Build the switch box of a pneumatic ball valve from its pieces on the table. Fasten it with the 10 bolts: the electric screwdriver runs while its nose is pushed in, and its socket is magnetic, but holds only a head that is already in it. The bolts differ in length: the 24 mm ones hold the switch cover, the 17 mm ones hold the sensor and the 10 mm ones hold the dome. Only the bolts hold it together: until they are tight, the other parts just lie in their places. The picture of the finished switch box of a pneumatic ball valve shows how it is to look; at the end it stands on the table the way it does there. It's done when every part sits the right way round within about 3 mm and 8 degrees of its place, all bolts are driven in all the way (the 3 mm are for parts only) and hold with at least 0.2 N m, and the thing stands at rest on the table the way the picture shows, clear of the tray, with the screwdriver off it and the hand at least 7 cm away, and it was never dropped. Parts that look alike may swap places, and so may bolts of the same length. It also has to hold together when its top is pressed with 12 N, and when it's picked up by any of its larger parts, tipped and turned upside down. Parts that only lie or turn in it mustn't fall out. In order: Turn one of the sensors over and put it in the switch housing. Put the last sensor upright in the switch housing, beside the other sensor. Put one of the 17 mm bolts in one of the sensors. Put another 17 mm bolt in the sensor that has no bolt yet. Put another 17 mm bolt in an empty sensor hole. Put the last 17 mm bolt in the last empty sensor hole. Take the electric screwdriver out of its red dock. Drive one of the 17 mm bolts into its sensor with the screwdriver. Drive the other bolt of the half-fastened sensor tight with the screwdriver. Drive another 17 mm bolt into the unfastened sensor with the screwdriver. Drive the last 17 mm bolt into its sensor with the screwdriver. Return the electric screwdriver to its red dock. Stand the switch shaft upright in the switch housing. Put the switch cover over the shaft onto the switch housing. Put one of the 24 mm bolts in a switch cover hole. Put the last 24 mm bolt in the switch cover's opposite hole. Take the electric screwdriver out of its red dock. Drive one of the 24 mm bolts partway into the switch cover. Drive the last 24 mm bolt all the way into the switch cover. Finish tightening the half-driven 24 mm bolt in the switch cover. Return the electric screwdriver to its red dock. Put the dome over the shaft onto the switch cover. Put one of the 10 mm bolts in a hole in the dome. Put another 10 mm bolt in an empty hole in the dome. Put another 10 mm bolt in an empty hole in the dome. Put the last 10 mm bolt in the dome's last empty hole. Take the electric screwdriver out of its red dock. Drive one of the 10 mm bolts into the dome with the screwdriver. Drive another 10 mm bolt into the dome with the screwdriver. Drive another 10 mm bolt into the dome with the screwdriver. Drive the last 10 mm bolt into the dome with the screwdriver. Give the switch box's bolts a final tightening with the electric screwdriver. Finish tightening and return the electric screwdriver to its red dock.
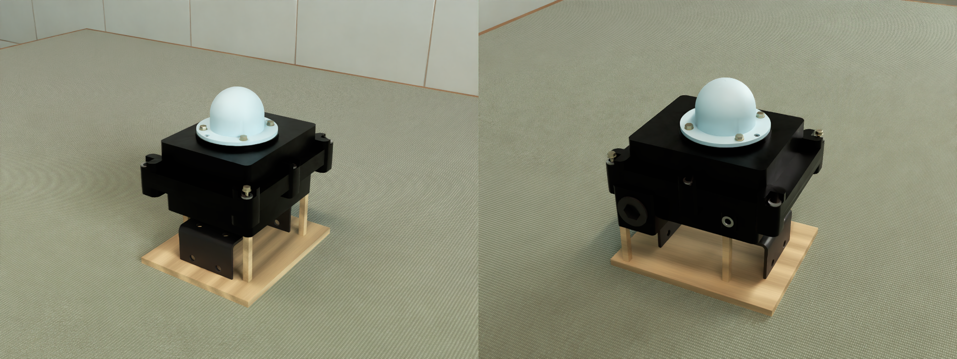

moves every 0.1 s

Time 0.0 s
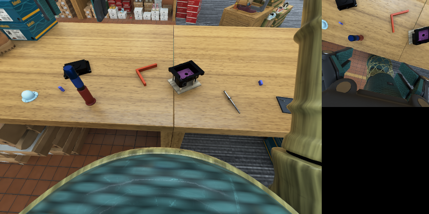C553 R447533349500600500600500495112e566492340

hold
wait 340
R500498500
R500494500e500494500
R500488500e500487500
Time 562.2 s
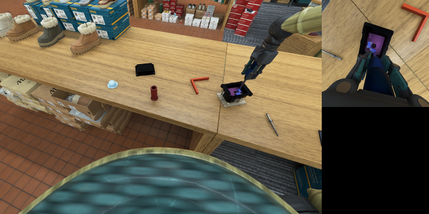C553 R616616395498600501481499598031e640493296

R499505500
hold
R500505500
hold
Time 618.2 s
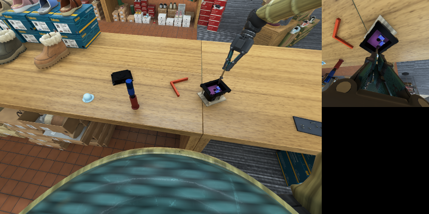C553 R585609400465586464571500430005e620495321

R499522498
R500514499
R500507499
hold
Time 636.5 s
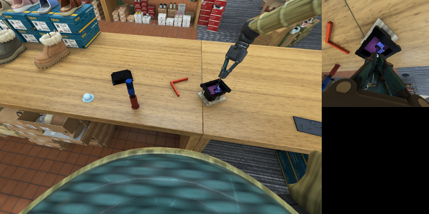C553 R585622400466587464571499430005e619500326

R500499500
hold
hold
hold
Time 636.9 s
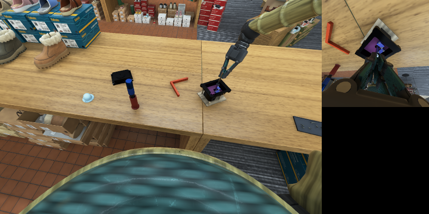C553 R585622400466587464571499430005e619500325

hold
hold
hold
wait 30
R499498499
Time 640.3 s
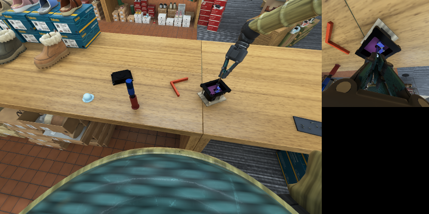C553 R585622400466587464571499430005e619500325

hold
R499500500
R499501500
R499501500
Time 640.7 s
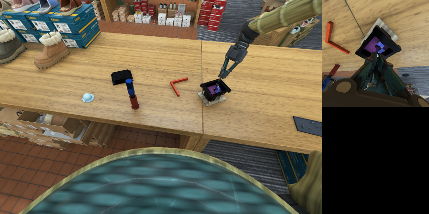C553 R585622400466587464571499430005e619500325

R499501500
R499502500
R499500500
hold
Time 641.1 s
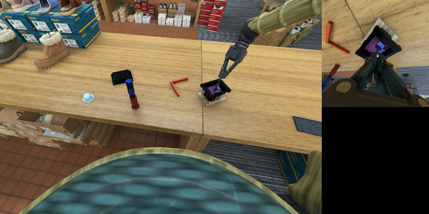C553 R585622400466587464571499430005e619500326

hold
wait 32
R500499500
R501498500
R501498500500500501500
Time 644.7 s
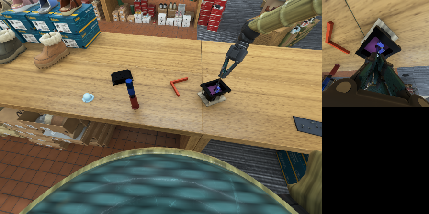C553 R585622400466587464571499430005e619500325

R500499501
R500500501
R500501501
R500501500
R500499500
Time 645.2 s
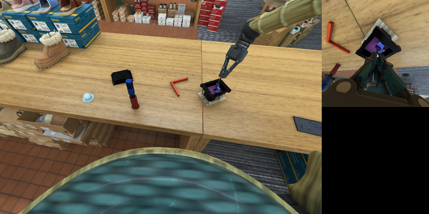C553 R585622400465586464571499430005e619500326

hold
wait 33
R499499500
R499498499
R498498499
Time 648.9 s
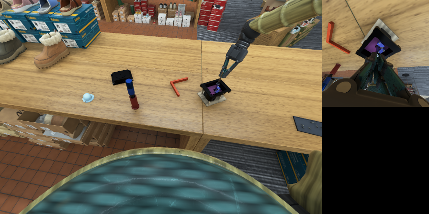C553 R585621400465586464571499430005e619500325

hold
R498501500
hold
R499502500
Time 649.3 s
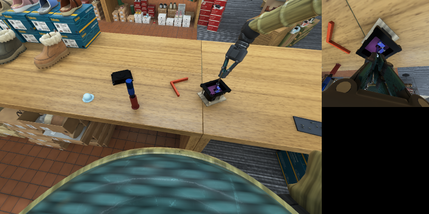C553 R585622400465586464571499430005e619500325

R499502499
R499503499
R500499500
hold
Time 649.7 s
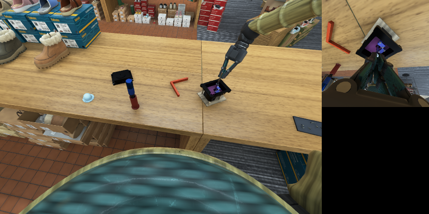C553 R585622400465586464571499430005e619500326

hold
hold
hold
R499500500
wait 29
R500499499
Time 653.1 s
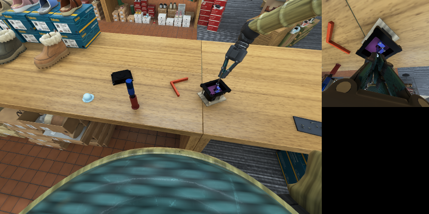C553 R585622400465586464571499430005e619500326

R500498500
R501498500
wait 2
R500500499
R500501499
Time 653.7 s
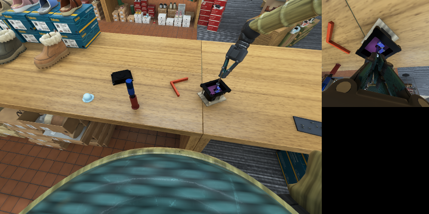C553 R585622400465586464571500430005e619500325

R500502499
R500504499
R500500500
hold
hold
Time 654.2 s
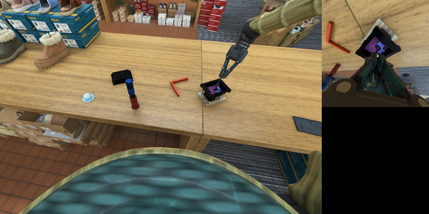C553 R585622400465586464571500430005e619500325

hold
hold
R499500500
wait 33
R499499500
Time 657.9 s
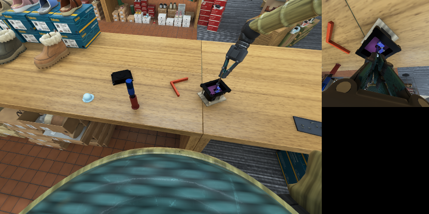C553 R585622400465586464571499430005e619500326

R499498500499500500500
R499498501
R499499502
hold
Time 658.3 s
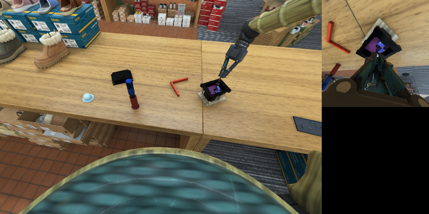C553 R585621401465586463571499430005e618500326

R499500500
R499501500
hold
R500502500
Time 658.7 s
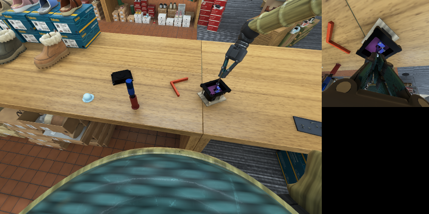C553 R585622401465586463571499430005e618500326

R500503500
R500499500
hold
hold
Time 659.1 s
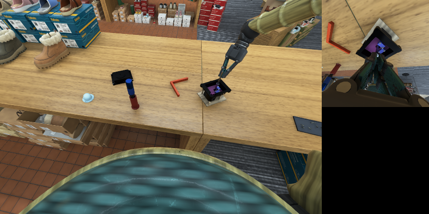C553 R585622401465586463571499430005e618500326

hold
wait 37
R499499500
R499498499
R499499499
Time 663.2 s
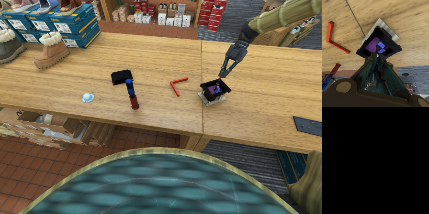C553 R585621401465586463571499430005e618500326

R499500499
R499501499
R499501500
R499502500
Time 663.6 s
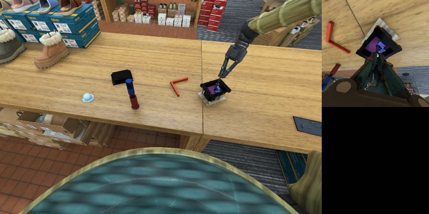C553 R584622401465586463571499430005e618500326

R499504500
R500499500
hold
hold
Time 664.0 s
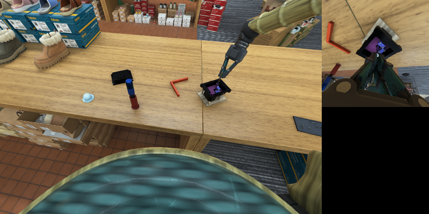C553 R584622401465586463571499430005e618500326

hold
hold
R499500500
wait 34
R500499499
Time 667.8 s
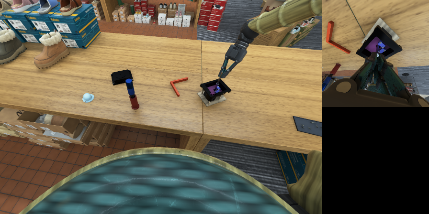C553 R584622401465586463571499430005e618500326

R499498499500500501500
R499499499
hold
R499501499
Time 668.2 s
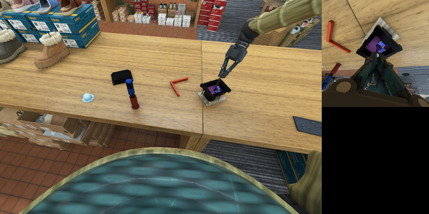C553 R584622400464586463571499430005e619500326

hold
R500501499
R500503500
R500504500
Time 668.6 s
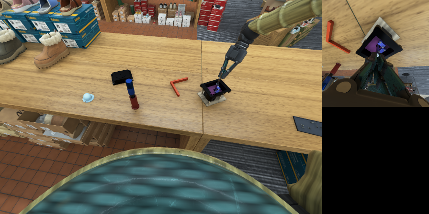C553 R584622400464586463571499430005e619501326

R499500500
hold
hold
hold
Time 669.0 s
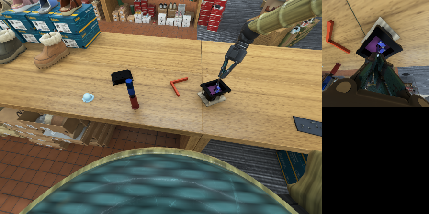C553 R584622400464586463571499430005e619500326

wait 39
R500499500
R500498499500501500500
hold
R500499499
R501500499
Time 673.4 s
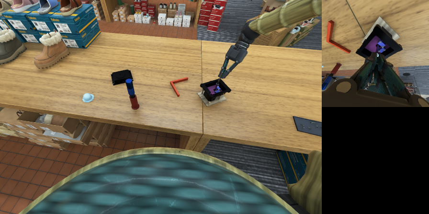C553 R584622400464586463571500429005e619500326

R501501499
R500502499
R499502500
R499499500
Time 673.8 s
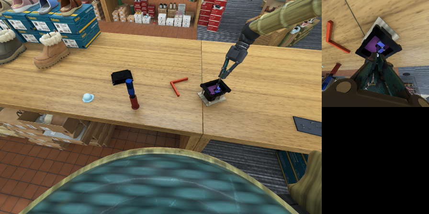C553 R585622400463585463571499429005e619500326

hold
hold
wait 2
R500500500
hold
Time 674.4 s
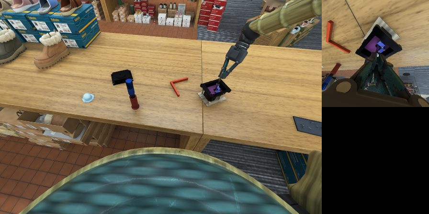C553 R585622400464586463571499429005e619500326

hold
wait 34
R500499500
R500498500
hold
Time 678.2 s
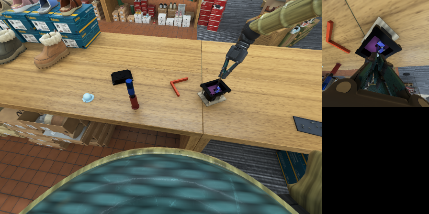C553 R585622400464585463571499429005e619500326

hold
R500500499
R500501499
R500502500
R500500500
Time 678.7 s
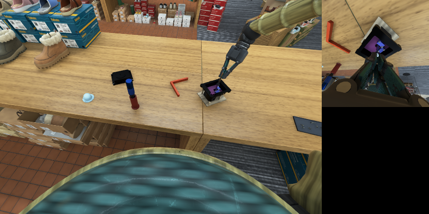C553 R585622400463585463571500429005e619500326

hold
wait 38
R499499500
hold
R500498500499499500500
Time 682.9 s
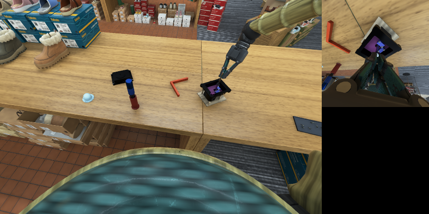C553 R585622400464586463571499429005e619500325

hold
R500500500
R500501500
R500501500
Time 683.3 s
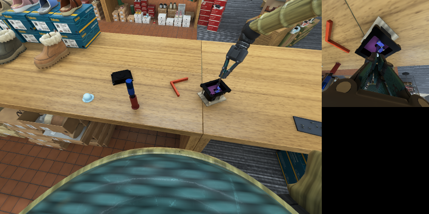C553 R585622400464585462571499430005e619500326

R499501500
R499503500
R500500500
R500499500
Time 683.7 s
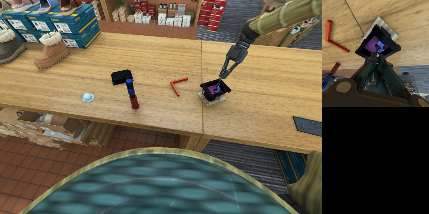C553 R585622400464585462571499430005e619501326

hold
hold
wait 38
R500499500
R500498500
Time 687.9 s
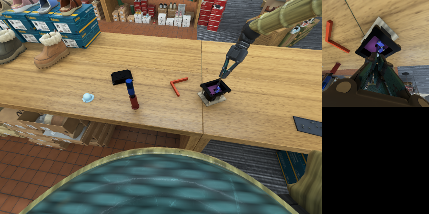C553 R585622400464585462571499430005e619500326

R500499501
R500500501
R500501500
R500501500
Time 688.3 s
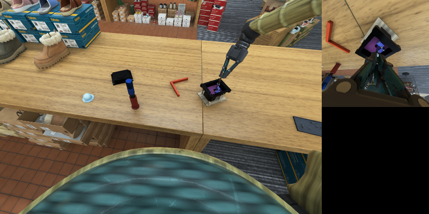C553 R585622400464585462571499430005e619501326

R500502500
R500504500
R500500500
hold
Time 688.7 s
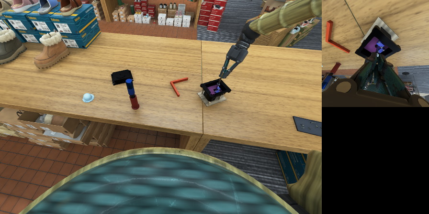C553 R586622400463585462571499430005e619501327

hold
hold
hold
hold
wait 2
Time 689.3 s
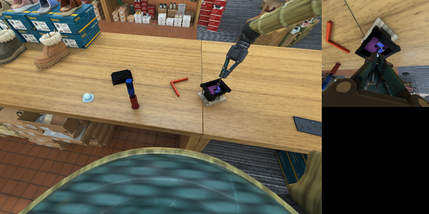C553 R586622400464585462571499430005e619501326

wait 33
R500499500
R499498500
hold
R499500501
hold
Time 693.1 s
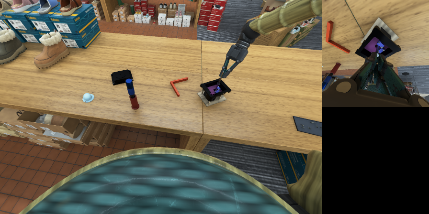C553 R586622401464585462571499430005e618501327

R499501500
R499502499
R499503499
R500499500
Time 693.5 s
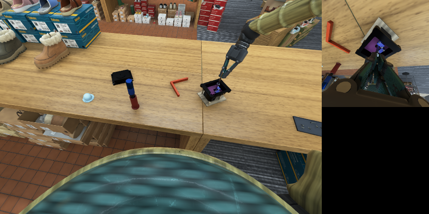C553 R585622401464585462571499430005e619501327

hold
hold
hold
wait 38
R499499500
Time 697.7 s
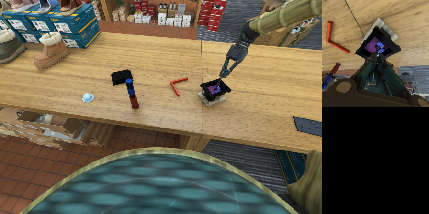C553 R586622400464585462571499430005e618501327

R499498500
R499499501499500501500
hold
R499501500
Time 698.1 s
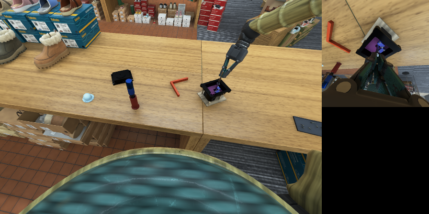C553 R585622401463584461571499430005e618501327

R499501499
R499502499
R499502500
R500500500
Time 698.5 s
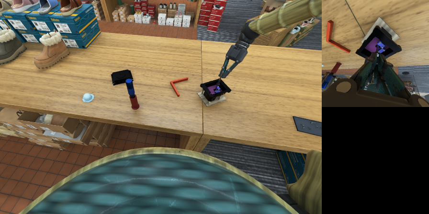C553 R585622401463584461571499430005e618502327

hold
hold
hold
R499500500
hold
